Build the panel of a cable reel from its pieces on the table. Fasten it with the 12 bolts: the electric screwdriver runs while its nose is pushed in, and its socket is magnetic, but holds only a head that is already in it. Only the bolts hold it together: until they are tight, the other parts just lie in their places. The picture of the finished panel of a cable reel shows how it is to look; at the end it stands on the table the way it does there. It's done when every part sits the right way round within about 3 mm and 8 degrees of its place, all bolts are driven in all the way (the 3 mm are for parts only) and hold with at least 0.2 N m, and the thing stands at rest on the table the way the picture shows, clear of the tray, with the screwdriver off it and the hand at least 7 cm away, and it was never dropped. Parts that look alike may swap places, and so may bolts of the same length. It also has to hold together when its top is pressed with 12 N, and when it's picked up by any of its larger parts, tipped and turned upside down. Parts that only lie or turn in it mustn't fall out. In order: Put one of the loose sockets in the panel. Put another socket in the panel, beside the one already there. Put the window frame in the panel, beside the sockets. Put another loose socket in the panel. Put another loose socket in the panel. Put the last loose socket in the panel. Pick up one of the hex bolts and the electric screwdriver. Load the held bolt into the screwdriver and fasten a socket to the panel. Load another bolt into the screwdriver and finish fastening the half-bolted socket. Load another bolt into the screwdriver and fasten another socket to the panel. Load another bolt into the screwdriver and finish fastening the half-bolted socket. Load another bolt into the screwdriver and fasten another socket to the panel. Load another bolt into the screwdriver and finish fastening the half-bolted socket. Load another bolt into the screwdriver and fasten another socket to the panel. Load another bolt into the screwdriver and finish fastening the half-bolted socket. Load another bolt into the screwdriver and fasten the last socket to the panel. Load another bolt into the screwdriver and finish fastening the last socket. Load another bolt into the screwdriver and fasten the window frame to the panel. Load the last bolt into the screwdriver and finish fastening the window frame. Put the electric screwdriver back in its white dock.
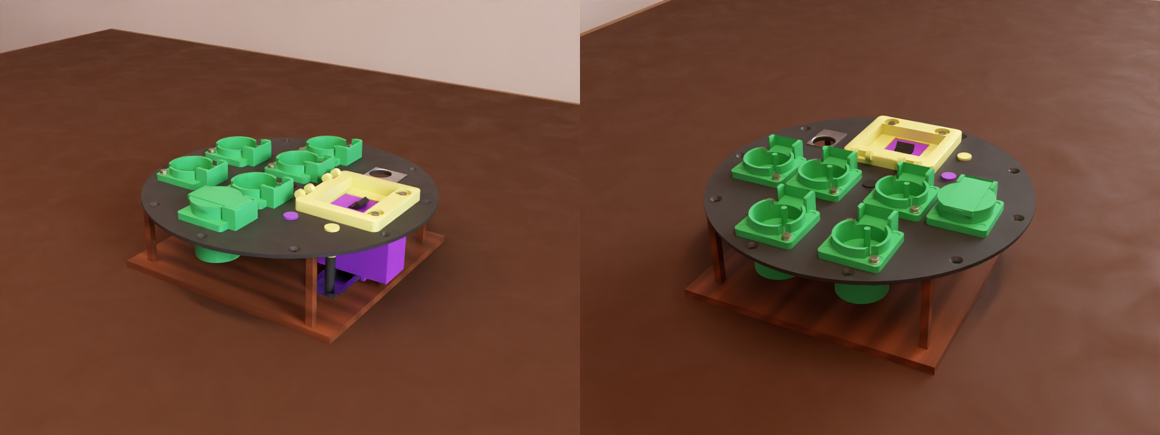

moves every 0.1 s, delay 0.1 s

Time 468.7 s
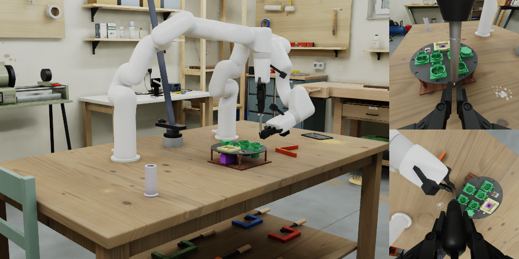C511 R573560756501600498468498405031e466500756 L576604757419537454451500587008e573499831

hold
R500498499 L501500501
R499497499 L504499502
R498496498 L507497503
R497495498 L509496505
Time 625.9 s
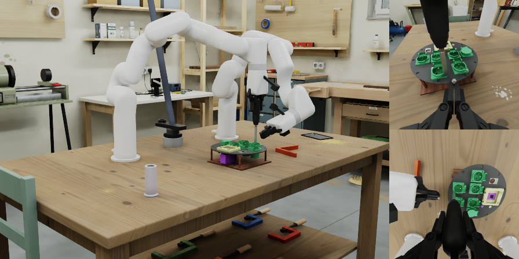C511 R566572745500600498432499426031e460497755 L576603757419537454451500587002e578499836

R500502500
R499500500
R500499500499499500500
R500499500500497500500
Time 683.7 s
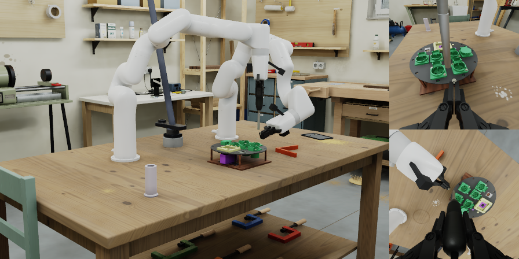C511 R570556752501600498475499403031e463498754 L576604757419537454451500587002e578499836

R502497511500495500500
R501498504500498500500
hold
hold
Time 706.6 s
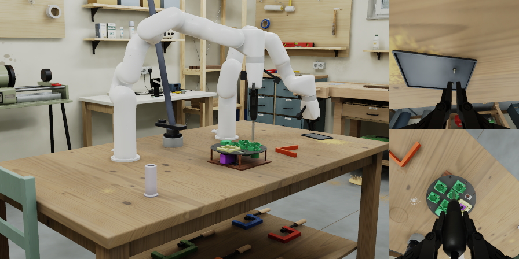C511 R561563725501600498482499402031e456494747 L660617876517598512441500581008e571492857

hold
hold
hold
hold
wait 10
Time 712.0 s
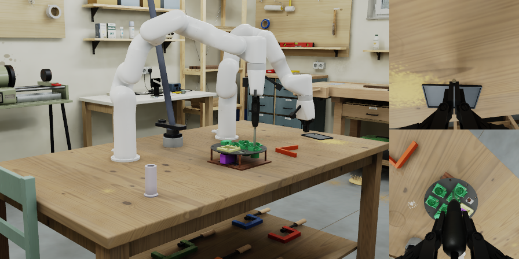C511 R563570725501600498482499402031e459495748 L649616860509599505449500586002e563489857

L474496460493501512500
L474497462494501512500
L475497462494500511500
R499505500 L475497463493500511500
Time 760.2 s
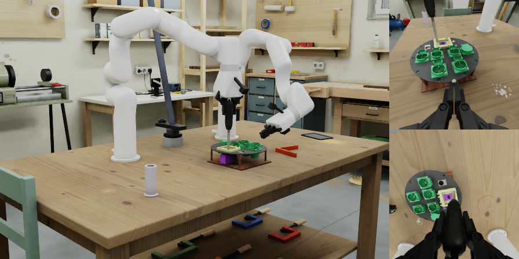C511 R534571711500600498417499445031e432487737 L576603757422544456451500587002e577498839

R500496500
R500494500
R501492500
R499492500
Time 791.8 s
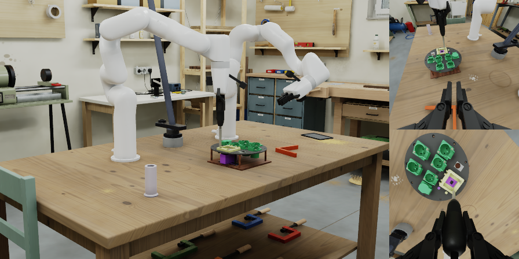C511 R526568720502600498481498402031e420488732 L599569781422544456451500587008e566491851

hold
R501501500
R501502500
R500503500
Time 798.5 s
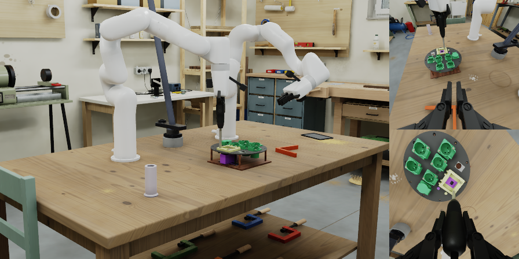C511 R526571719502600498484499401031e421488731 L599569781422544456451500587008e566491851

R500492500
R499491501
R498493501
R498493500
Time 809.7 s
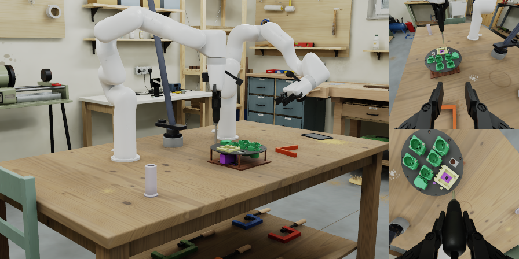C511 R521564713501600498483498402031e416489729 L599569781422544456451500587044e566491851

R479496465500504500500e483505492
R477497462500504500500
R475497461500504500500
R476497464500504501500
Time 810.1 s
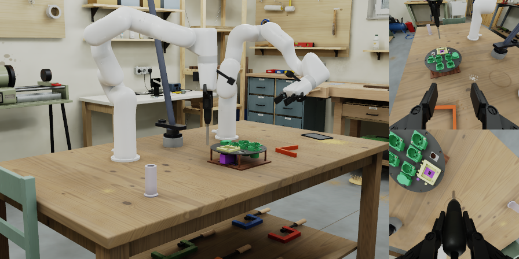C511 R511563698502600499477499403031e408491726 L599569781422544456451500587060e566491851

R476496461500505500500
R477496463500504500500e490504497
R478497464500504500500
R478498464500504501500
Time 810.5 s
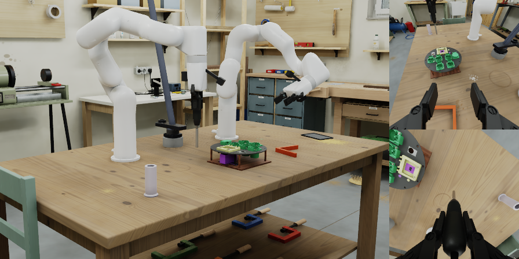C511 R501562682501600499471499404031e403492725 L599569781422544456451500587060e566491851

R478498463500504500500
R477498462499504500500e497501499
R477498461499505500500
R478496461500504500500
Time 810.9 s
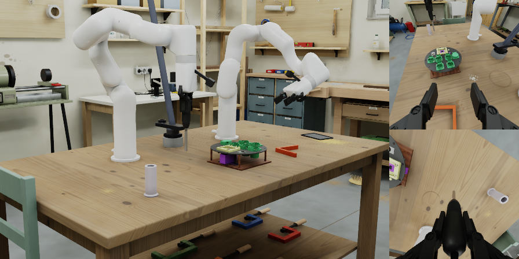C511 R491561666501600498465499406031e401493725 L599569781422544456451500587060e566491851

R477496462500504500500e505499497
R477495461500505500500
R476497461500505500500
R477498463499504500500e509499495
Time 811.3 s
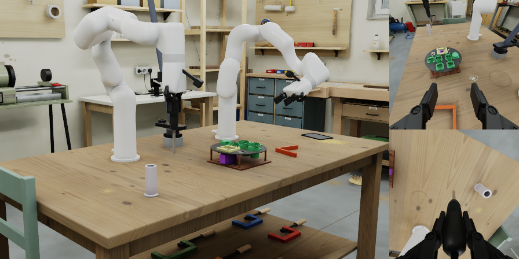C511 R481560649501600499458499409031e404492724 L599569781422544456451500587060e565491851

R476499462499504500500
R477498463500504500500
R479497464499504500500e509502487
R479498466499504500500
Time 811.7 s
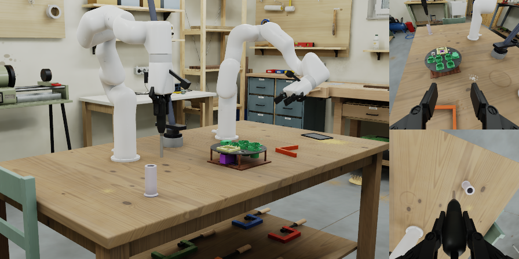C511 R471559633500600499453499412031e409492722 L599569781422544456451500587060e565491851

R483499472500503500500
R489498479499502500500
R492499486
R495499492500501500500
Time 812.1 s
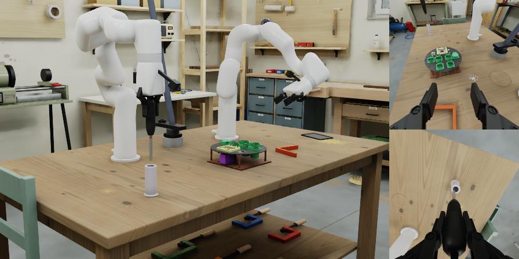C511 R464559622501600498450499414031e409494715 L599569781422544456451500587060e565491851

hold
hold
R501499500
hold
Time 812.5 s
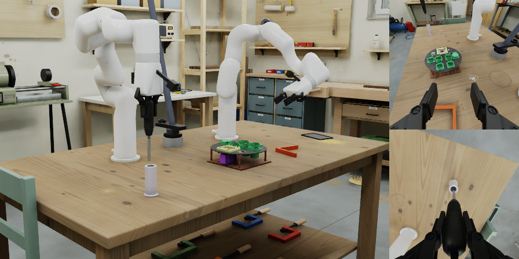C511 R463559621501600498449499414031e408495713 L599569780422544456451500587060e566491851

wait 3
R500501500
R501504499
R502508498
R503513499
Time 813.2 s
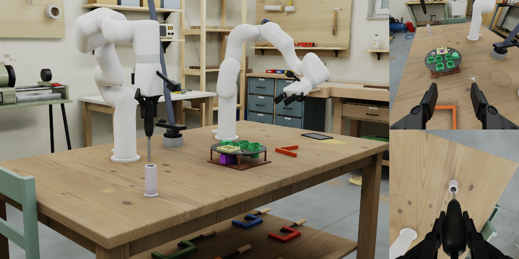C511 R463560620501600498449499414031e408495713 L599569781422544456451500587060e566491851

R503516500
R502517500
R500518500
R499523501
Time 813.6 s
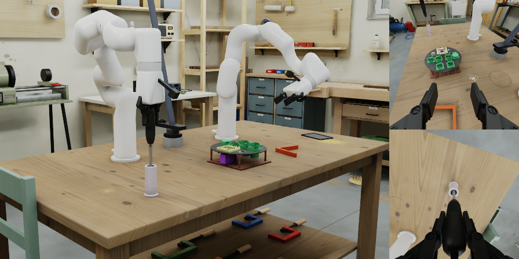C511 R464566620500600498449499414031e408496711 L599569781422544456451500587060e566491851

R500526500
R500527500
R500525500
R500520499499500500500
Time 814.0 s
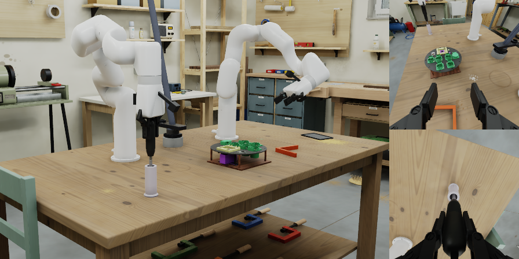C511 R464578620500600499449499414031e406498708 L599569781422544456451500587060e566491851

R501516500
R501512501
R501507500
R500505500
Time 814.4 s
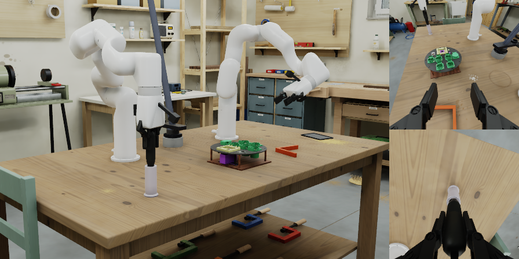C511 R464585620501600498449499414031e405499706 L599569781422544456451500587060e566491851

hold
R501501499
hold
hold
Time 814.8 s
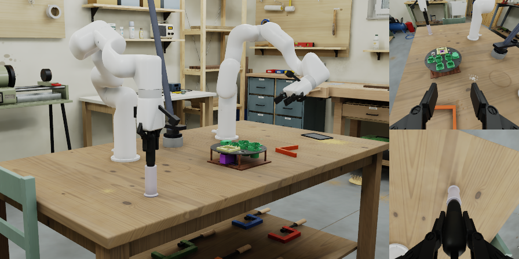C511 R464587620500600499449499414031e405500706 L599569781422544456451500587060e566491851

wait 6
R501501499499500499531
hold
hold
hold
hold
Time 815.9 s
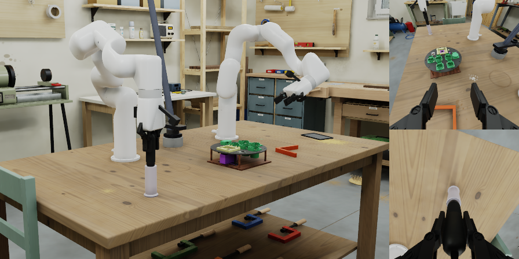C511 R464587620500600498449499414037e405500706 L599569781422544456451500587060e566491851

R499500500
hold
hold
hold
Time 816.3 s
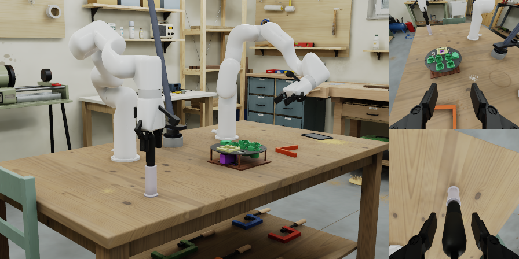C511 R464587620501600498449499414062e405500706 L599569781422544456451500587060e566491851

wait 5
R500498500
R500495500
R500488500e505495505
R501481501
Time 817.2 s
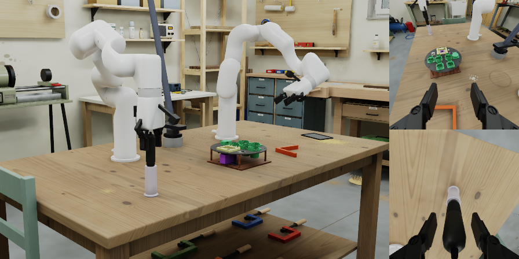C511 R464585620501600498449499414062e405500706 L599569781422544456451500587060e566491851

R501474500
R498472500
R498474500
R499481501
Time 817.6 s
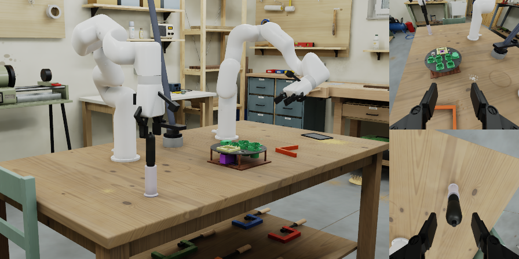C511 R464574620501600497449498414062e407497710 L599569781422544456451500587060e566491851

R500489501
hold
hold
hold
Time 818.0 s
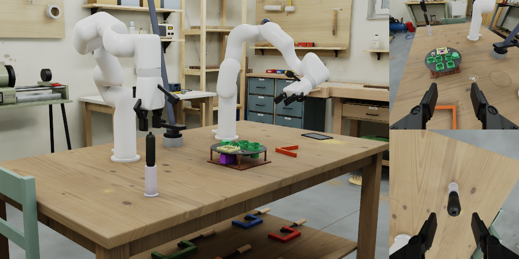C511 R464570620501600498449498414062e407496711 L599569781422544456451500587060e566491851

hold
hold
hold
hold
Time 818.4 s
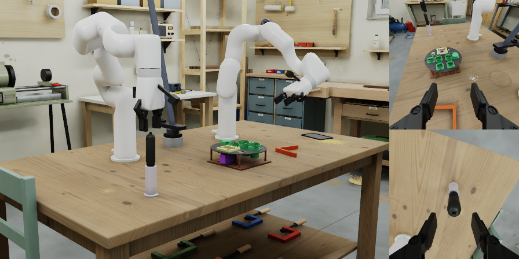C511 R464570620501600498449499414062e407496711 L599569781422544456451500587060e566491851

hold
hold
hold
hold
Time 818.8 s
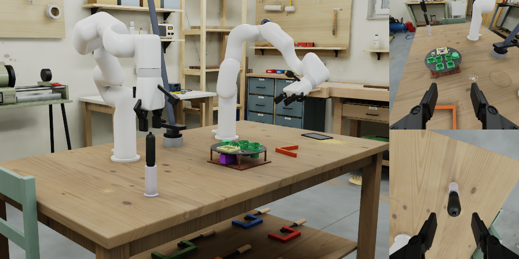C511 R464570620501600498449499414062e407496711 L599569781422544456451500587060e566491851

done
